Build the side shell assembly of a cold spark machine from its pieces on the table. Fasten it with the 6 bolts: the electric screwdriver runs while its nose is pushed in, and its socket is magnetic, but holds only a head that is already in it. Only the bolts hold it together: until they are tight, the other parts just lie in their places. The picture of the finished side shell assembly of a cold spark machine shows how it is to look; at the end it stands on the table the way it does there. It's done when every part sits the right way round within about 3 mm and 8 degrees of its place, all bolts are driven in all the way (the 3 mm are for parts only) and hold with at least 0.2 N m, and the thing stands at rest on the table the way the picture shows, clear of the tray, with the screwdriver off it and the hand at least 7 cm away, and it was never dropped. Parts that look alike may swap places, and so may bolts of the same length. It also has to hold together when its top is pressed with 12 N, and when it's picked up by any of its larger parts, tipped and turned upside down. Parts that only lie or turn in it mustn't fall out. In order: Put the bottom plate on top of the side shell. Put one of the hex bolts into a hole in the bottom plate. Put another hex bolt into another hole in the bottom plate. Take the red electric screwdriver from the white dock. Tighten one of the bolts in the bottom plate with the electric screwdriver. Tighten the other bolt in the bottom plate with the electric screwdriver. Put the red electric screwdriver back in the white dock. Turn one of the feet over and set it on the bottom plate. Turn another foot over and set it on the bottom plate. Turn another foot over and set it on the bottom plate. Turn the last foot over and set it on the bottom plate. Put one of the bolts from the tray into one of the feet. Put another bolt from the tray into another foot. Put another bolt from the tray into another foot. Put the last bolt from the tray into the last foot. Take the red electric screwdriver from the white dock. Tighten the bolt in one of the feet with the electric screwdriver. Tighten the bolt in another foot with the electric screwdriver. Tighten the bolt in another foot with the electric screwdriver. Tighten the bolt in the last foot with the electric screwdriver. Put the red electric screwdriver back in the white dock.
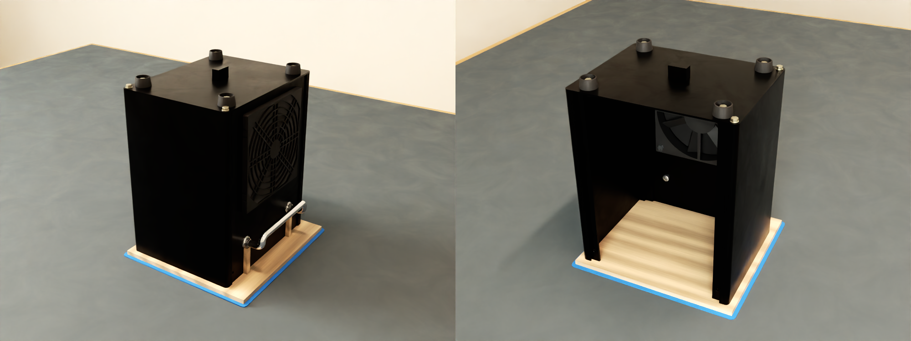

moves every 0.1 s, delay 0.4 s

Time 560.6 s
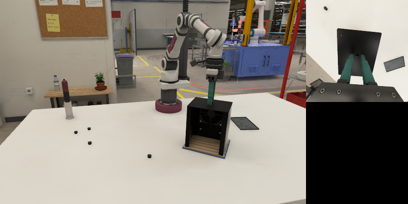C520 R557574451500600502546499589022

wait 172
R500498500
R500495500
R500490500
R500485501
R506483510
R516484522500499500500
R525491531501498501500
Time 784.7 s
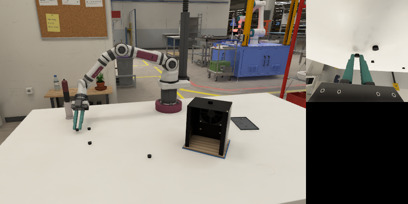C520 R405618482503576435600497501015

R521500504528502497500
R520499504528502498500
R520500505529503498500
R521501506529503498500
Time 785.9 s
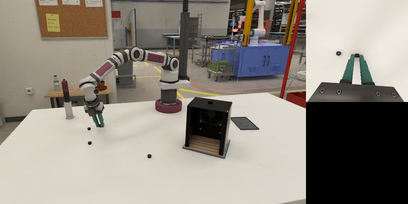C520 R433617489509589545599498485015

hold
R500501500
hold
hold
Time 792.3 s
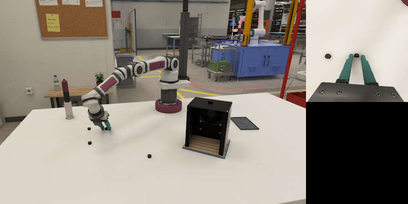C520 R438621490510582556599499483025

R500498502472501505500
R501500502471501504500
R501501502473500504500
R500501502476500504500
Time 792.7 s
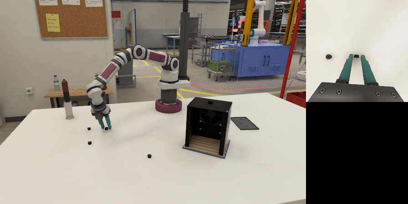C520 R438620490506595532599499484025

R499501502481500503500
R499500502488500502500
R499500501493500501500
hold
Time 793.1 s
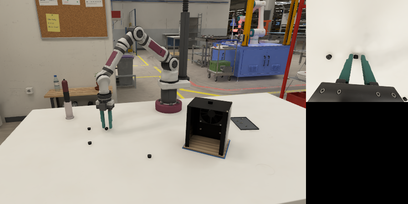C520 R439621491501600492599498484025

hold
hold
hold
hold
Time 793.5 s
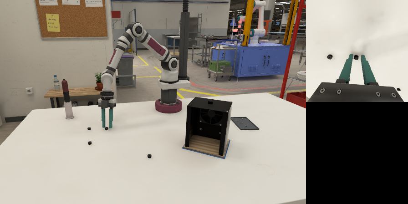C520 R438621491499598479599498484025

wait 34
R500501500500501500500
R499503500500502500500
R499504500500503500500
R499504500
R500503500
hold
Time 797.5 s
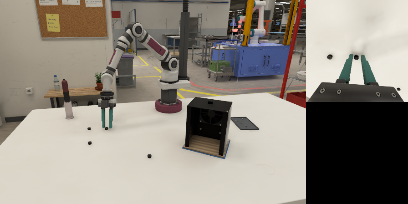C520 R438621491499598479599498483025

hold
hold
hold
hold
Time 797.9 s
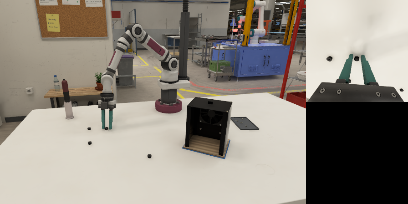C520 R438623491498598479598498481025

hold
R500500500500500500475
hold
hold
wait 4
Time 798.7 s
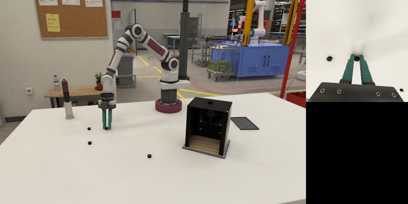C520 R438623491498598479598498481015

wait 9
R500497500
R500492501
R505486498501501498500
R513479493503503496500
R523474489506505492500
R531471486509508488500
R537470483511511484500
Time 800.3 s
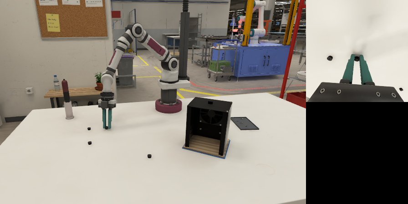C520 R438620491498598479598498481015

R541470482512512482500
R542470482513513481500
R541471483514514480500
R540471483514515479500
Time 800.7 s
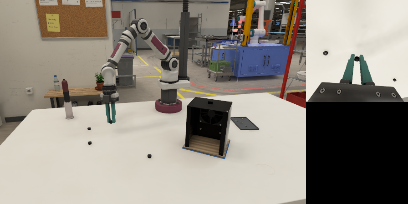C520 R447611487507599487596490473015

R540472483514515478500
R539472482514515478500
R537472482514515479500
R537474482514515479500
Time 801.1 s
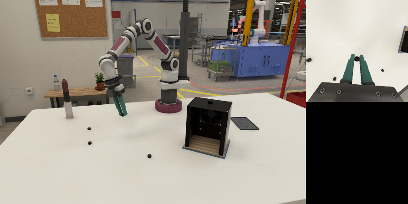C520 R467596479534594505581473448015

R538476482514515479500
R539477483513515478500
R541479483513515478500
R542481482514515479500
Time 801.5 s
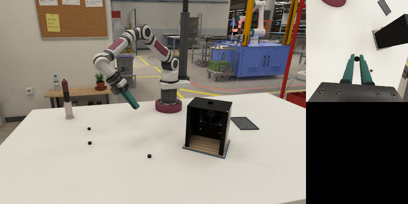C520 R483583472561578512557467425015

R544483480514515479500
R546485479514515479500
R548487478514515480500
R548491478513514482500
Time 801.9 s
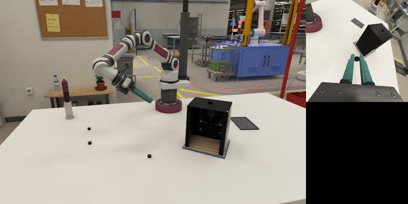C520 R501574465584554510529471409015

R547495479511513483500
R542499482509511486500
R534503486507509490500
R522506491504506494500
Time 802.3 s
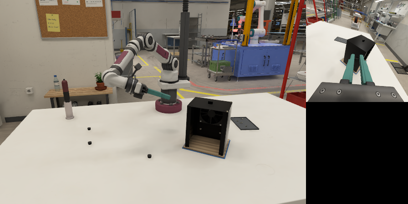C520 R522567456596526499503487401015

R510509496
R502508499
R500504500
hold
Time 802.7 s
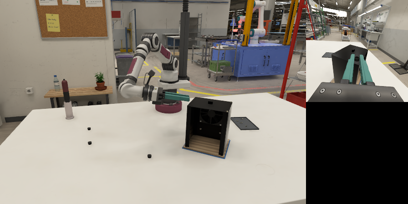C520 R538567449599509488488500401015

hold
hold
hold
hold
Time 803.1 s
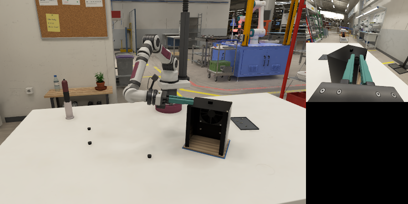C520 R540570448599508487487501401015

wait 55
R500501499501500500500
R501503498
R501503499501500500500
R500503500
R500503500
R500502500
hold
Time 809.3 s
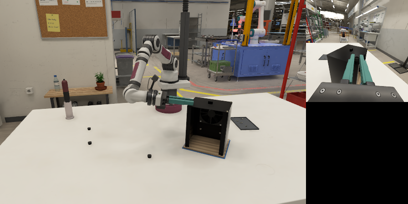C520 R540570448599508487487502401015

hold
hold
hold
hold
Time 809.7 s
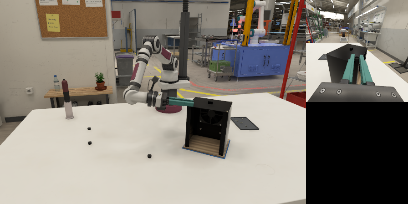C520 R540571448599508487487502401015

hold
hold
R500501500500500500514
R500501500500500500508
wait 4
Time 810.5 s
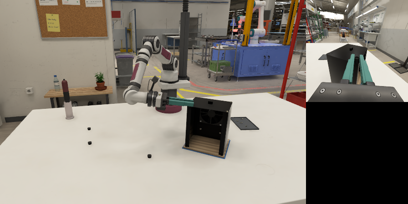C520 R540571448599508487487502401025

hold
hold
hold
hold
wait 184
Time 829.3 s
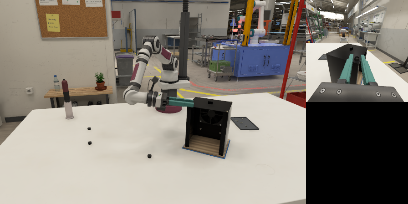C520 R540571448599508487487502401023

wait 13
R500498500
R500490500
R498483499498500501500
R490483495491499504500
R482488492484499506500
R479497491478498507500
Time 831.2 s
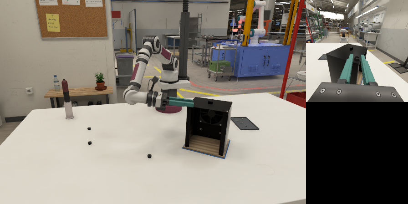C520 R540571448599508487487502401023

R479504491475498509500
R480509492474497510500
R482511493473497510500
R483512494474496510500
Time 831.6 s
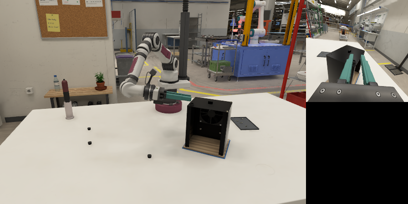C520 R534565446598513486488484402023

R484513494474496510500
R487514494475495510500
R488514494475495511505
R488515495475495512500
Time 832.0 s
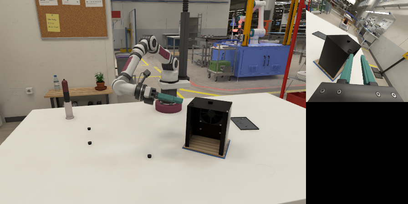C520 R526569442597521484498446416023

R488515496475494512500
R488515496476493512500
R489515495476493512497
R490515495476492512500
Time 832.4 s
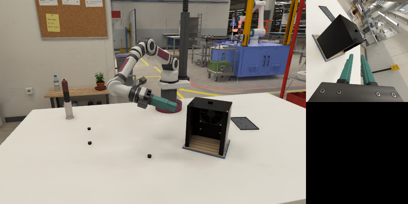C520 R520576440594529482515419443023

R491515496476492512500
R490516496476491512500
R490516496477491513500
R490516495477491513500
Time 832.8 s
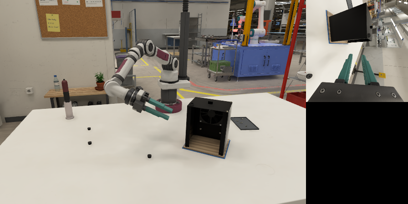C520 R515583437590538480534408478025

R489515495478490513500
R488516496478490514500
R488518496478490514500
R488518495479489514500
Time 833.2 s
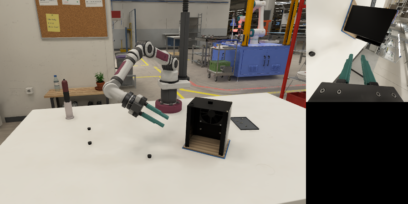C520 R510590435586546477550415517025

R488518495479488515500
R488519495479488515500
R488520495480488515500
R487522495481488515500
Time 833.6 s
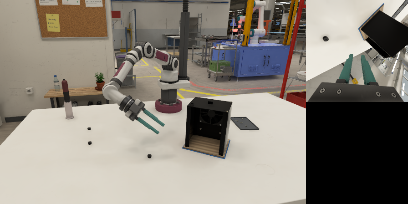C520 R505597433580554474559438551025

R486524495482488515500
R487525495484490513500
R489523496488492510500
R494518498494496506500
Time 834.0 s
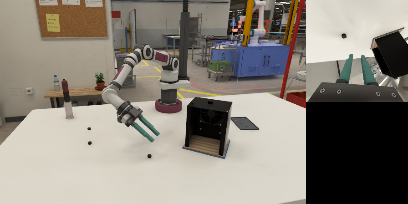C520 R500605430573562470557471577025

R499513499
R500507500
R500502500
hold
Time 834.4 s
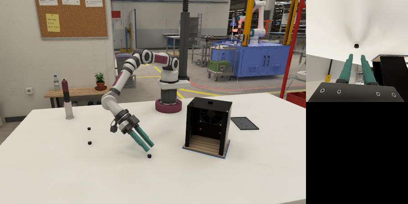C520 R494615428567567467547497588025

hold
hold
hold
hold
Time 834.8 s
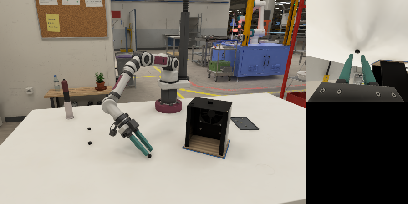C520 R495618428566567466547498588025

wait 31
R500501500
R500504500
R500507500
R500507500
R500507500
R500505500
R500503500
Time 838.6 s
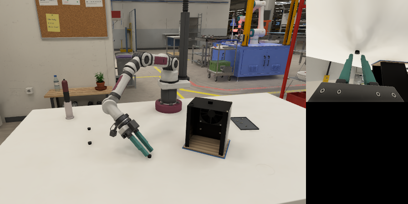C520 R495619428566567466547498588025

hold
hold
hold
hold
